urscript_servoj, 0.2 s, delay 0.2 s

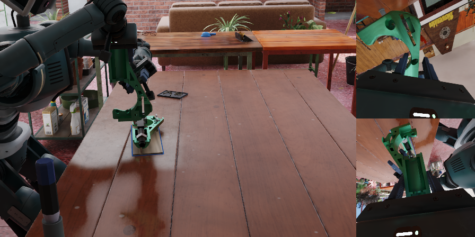R joints 136 73 -108 105 -32 87 -54, 358 -234 331, -6 70 -71, -100 -9 0, 56. L joints 81 15 -86 103 42 -3 3, 402 -215 253, 8 -100 1, 80 7 60, 38. Torso joints 269. Base. Camera 552 -1442 591, -3 94 -34, 100 2 -2
servoj([2.3780, 1.2660, -1.8797, 1.8311, -0.5532, 1.5159, -0.9436]) # right
rq_move(126) # right
servoj([1.4158, 0.2638, -1.5073, 1.7960, 0.7345, -0.0591, 0.0513]) # left
rq_move(167) # left
set_torso([0.269])
set_base([0.000, 0.000, 0.0000])

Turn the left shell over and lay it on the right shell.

servoj([2.3792, 1.2677, -1.8780, 1.8308, -0.5516, 1.5150, -0.9446]) # right
rq_move(149) # right
servoj([1.4145, 0.2546, -1.5050, 1.7882, 0.7334, -0.0619, 0.0513]) # left
